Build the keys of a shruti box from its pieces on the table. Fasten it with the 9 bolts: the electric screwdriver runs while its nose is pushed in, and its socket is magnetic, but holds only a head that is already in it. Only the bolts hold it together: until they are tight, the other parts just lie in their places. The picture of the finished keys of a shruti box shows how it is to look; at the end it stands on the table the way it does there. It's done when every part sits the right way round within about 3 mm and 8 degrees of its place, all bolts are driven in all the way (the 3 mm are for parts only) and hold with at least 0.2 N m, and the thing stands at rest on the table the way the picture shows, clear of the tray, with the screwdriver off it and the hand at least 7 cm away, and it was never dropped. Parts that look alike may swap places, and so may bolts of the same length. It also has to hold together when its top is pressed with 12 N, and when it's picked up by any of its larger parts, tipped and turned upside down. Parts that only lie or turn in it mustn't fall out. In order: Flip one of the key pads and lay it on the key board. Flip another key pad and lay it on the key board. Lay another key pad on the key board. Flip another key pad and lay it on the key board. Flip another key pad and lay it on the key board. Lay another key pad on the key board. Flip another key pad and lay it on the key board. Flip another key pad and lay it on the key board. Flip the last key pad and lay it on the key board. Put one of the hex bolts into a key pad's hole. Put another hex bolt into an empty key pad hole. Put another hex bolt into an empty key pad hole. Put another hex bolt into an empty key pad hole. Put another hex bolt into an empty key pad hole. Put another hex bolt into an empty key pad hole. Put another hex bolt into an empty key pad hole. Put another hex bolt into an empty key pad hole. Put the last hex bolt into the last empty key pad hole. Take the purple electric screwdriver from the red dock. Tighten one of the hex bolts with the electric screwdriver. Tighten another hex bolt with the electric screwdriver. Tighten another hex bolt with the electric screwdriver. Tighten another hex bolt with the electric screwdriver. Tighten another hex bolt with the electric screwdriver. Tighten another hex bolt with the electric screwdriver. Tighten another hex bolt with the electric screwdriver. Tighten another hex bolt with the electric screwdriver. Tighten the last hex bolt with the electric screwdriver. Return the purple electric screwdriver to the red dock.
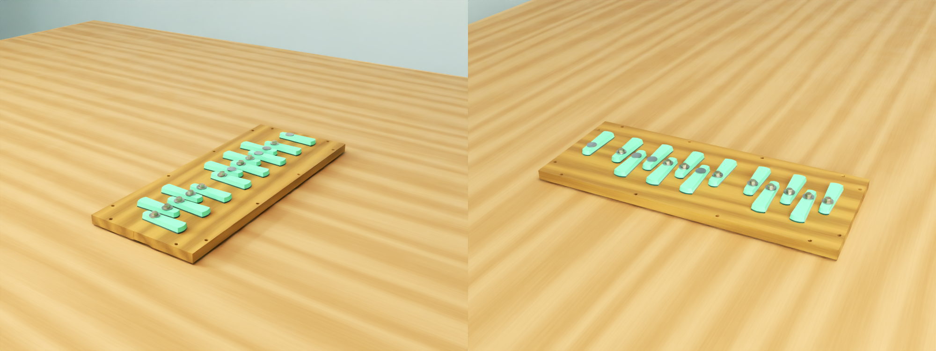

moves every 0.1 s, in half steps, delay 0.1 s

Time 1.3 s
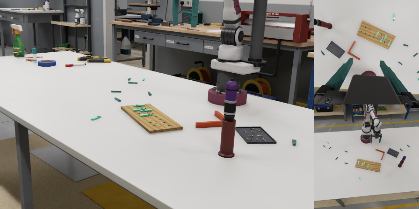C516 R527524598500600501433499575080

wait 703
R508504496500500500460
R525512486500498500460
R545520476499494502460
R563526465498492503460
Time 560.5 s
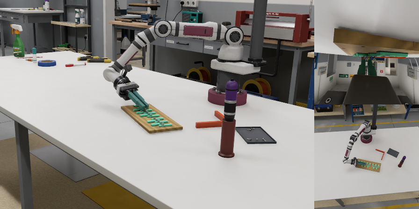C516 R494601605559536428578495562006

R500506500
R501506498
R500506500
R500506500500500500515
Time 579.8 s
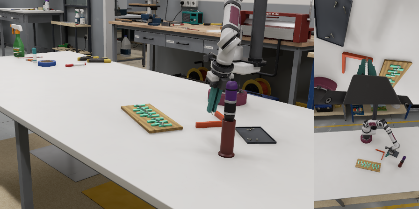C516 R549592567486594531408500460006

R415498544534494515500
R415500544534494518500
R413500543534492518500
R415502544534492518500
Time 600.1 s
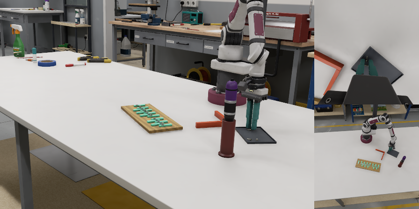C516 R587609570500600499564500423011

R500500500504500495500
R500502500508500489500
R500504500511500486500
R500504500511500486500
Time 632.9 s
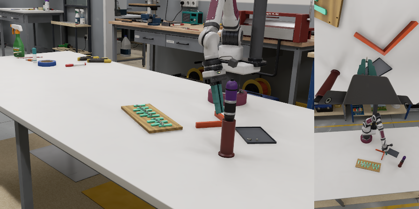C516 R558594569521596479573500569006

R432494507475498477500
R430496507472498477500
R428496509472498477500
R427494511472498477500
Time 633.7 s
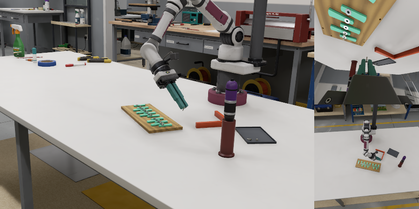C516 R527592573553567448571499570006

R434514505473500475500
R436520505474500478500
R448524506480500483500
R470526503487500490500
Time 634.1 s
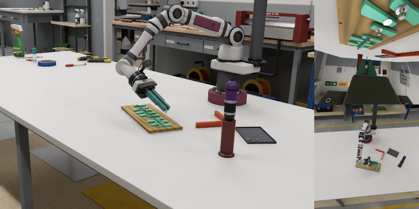C516 R512594574564544437570500571006

R487524500494502495500
R494516498
R497510498
R498508499500500500500
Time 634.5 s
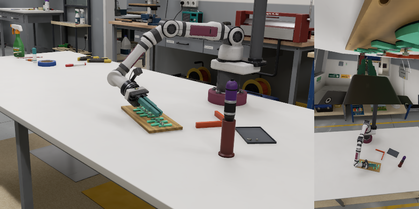C516 R507599575566536435570500571006

R499506502
R499504502
R500504500
hold
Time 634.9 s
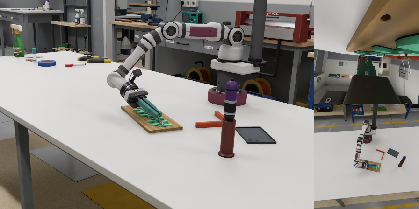C516 R507600575567536435570500571006

hold
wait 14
R500502500
R497504500
R499504502
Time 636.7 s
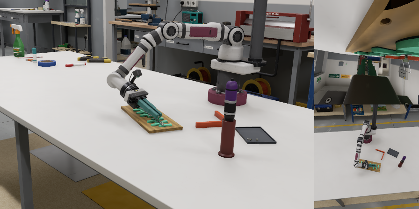C516 R507601575566536435570500571006

R500504500
hold
R501504498
hold
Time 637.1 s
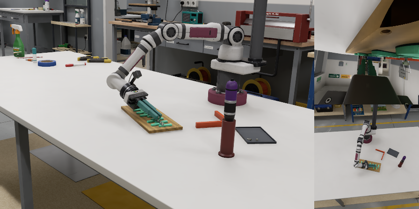C516 R507601575567536435570500571006

R500504500
hold
R499502502
R499502502
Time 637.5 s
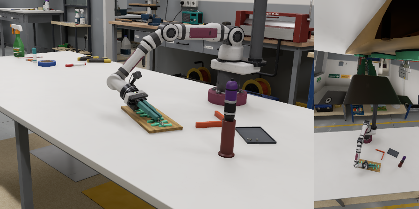C516 R507602575567536435570500571006

R500504500
R500504500
R500506500500500500508
hold
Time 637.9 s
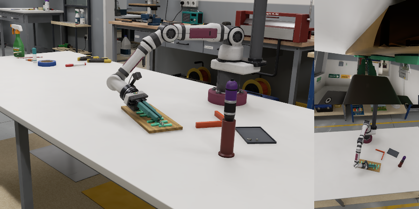C516 R507603575567536435570500571006

hold
hold
hold
hold
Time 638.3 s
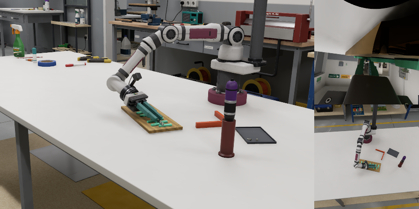C516 R507603575567536435570500571014

hold
hold
hold
hold
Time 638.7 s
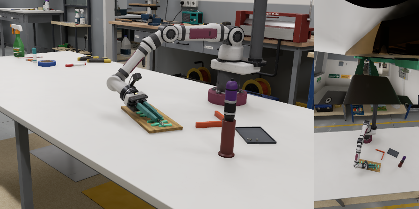C516 R507603575567536435570500571014

hold
hold
hold
hold
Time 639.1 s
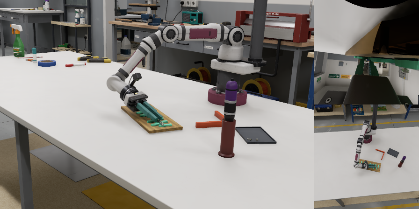C516 R507603575567536435570500571014

hold
hold
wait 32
R500496500
R500488500
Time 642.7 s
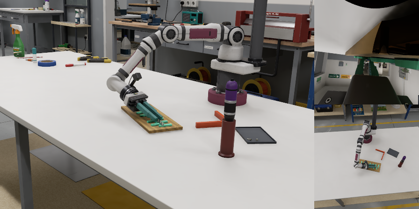C516 R507603575567536435570500571014

R504478498502500501500
R513470492505500504500
R529468484510498510497
R551470475517498518507
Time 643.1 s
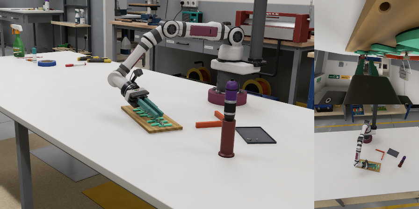C516 R508599574566538435570500571014

R567474470522498521500
R574480468523496522500
R577484467525496523500
R575490469525498523500
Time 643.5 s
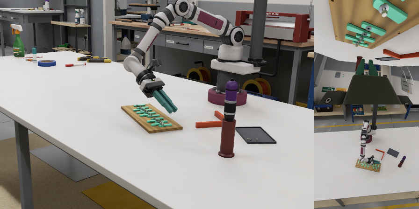C516 R522594568559557442570501572011

R575494469525498523500
R575498469525496523500
R574500470525496523500
R572502467525498523500
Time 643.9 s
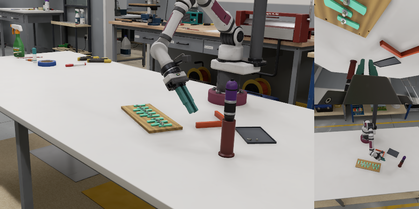C516 R536592562548574454569500572011

R571504465525498523500
R571506465524498525500
R571508468524498525500
R571508471523498522500
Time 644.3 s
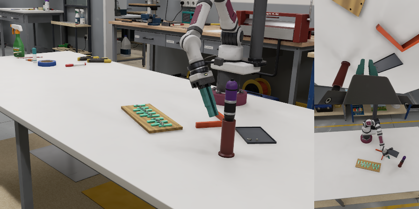C516 R554593554531591472567500574011

R573510472523500522500
R574514470522500524500
R569524471520500523500
R561536475517500520500
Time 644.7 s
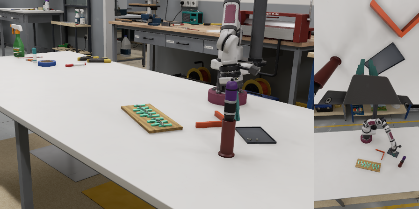C516 R571596548513599489566500575011

R546542482514500515500
R526542489507500508500
R509532494503500502500
R501516498
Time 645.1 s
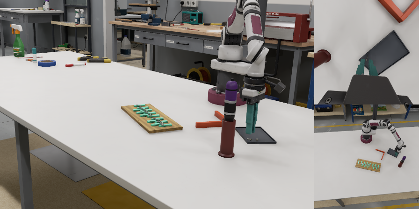C516 R581604544500600500566500575011

R500504500
hold
hold
hold
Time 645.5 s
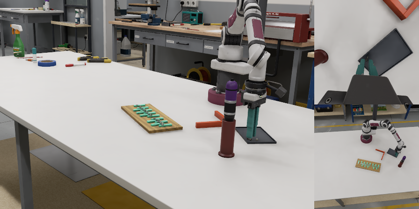C516 R581606544500600501566499575011

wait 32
R500502500
R500508500500498500500
R500512500
R503508500500498500500
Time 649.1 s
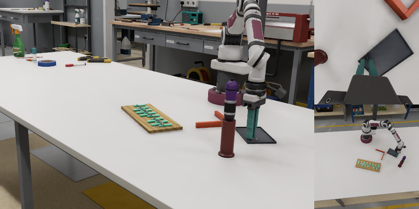C516 R581608544500600501566499575011

R504502501
R505500504
R505500506
R505502504505500506500
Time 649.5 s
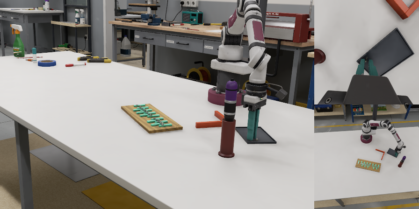C516 R582608544500600501565499576011

R502502501512500514500
R500504500514500518500
R500504497514500518500
R500502500514500515500
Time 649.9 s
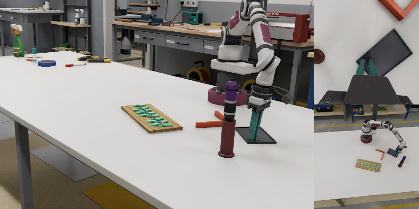C516 R582609544490599509565500576011

R499502502510500510500
R500502500505500506500
hold
hold
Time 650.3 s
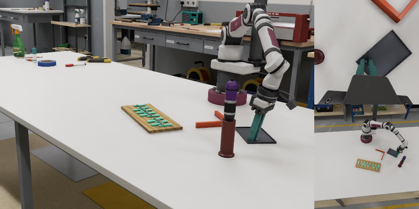C516 R582609544483597515565500576011

R500500500500500500495
hold
hold
hold
hold
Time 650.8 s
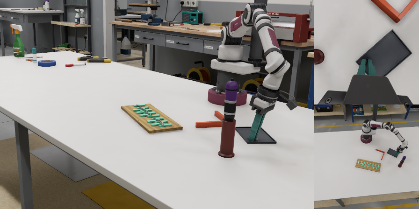C516 R582609544483597515566500576006

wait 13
R500498500
R500498503
R501498508
R502498514
R502498514
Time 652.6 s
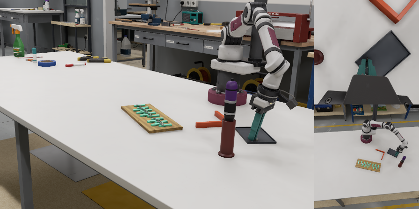C516 R582609546483597515565500576006

R501500508
R501502506
R500502503500500500505
R500500500
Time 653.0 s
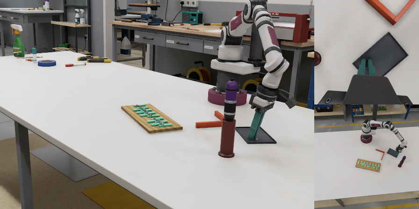C516 R583609548483597515565500576006

hold
hold
R500496500
R500488500
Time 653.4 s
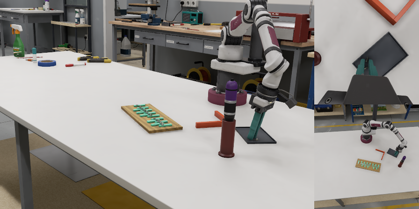C516 R582609547483597515565500576011

R500486500
R500492500
hold
hold
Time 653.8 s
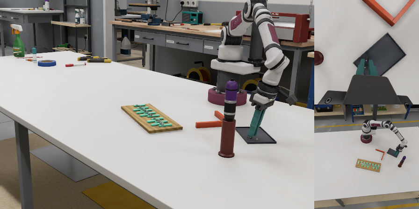C516 R582607547483597515565500576011

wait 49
R500498500498506499500
R499494502498514496500
R499494502498518496500
R500500500497518498500
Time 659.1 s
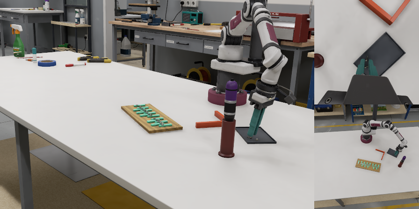C516 R582606548486598515570500571011

R503502500498514499500
hold
R500500500
hold
